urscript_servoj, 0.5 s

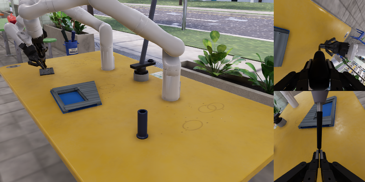R joints -27 58 -12 72 -23 86 113, 517 -339 107, -32 67 -67, 93 8 -36, 2. L joints 26 57 -12 41 -32 76 -41, 561 -191 245, -24 -63 -74, 35 -77 54, 37. Camera 914 1144 536, -56 -73 -39, -79 61 0
servoj([-0.4735, 1.0102, -0.2048, 1.2630, -0.4022, 1.5053, 1.9767]) # right
rq_move(249) # right
servoj([0.4533, 0.9980, -0.2114, 0.7223, -0.5567, 1.3180, -0.7216]) # left
rq_move(145) # left

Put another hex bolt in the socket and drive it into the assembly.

servoj([-0.4725, 1.0099, -0.2055, 1.2610, -0.4033, 1.5074, 1.9750]) # right
rq_move(255) # right
servoj([0.4538, 1.0001, -0.2127, 0.7204, -0.5584, 1.3176, -0.7212]) # left
rq_move(254) # left
